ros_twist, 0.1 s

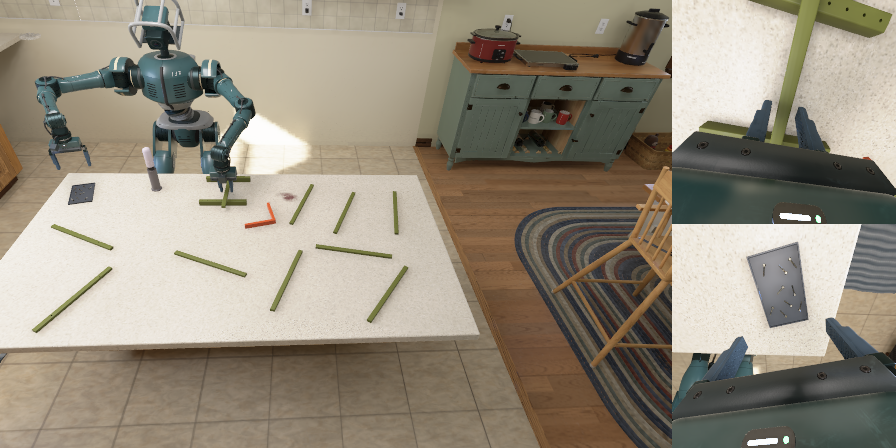R 500 -344 132, 1 0 -100, 26 -97 0, 110. L 554 311 42, -17 0 -99, 0 100 0, 34. Base. Camera 2133 647 1150, -76 9 -64, 7 100 5

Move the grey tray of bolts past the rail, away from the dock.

right_twist: {linear: {x: 0.000, y: 0.000, z: 0.000}, angular: {x: 0.00, y: 0.00, z: 0.00}}
right_gripper: {position: 0.110}
left_twist: {linear: {x: -0.001, y: 0.001, z: 0.130}, angular: {x: 0.00, y: 0.00, z: 0.00}}
left_gripper: {position: 0.034}
cmd_vel: {linear: {x: 0.000, y: 0.000}, angular: {z: 0.00}}
